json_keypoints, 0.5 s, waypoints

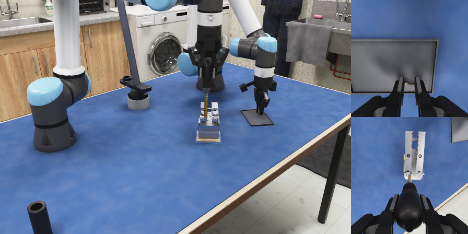R 438 -19 274, -4 3 -100, 71 71 -1, 35. L 433 327 29, 0 0 -100, -81 58 0, 17. Camera 1119 -760 592, -68 59 -44, 66 75 -1
{"right": {"points": [443.1, -22.0, 393.5, 418.9, -38.2, 273.9, 457.7, 0.5, 273.3]}, "left": {"points": [432.6, 326.1, 148.9, 417.5, 337.4, 28.9, 447.9, 315.7, 28.8]}}

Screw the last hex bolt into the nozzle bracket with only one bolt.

{"right": {"points": [443.1, -22.0, 394.4, 431.3, -25.9, 274.6, 445.4, -11.8, 274.4]}, "left": {"points": [424.5, 314.9, 148.7, 411.2, 324.8, 28.7, 438.1, 305.6, 28.7]}}
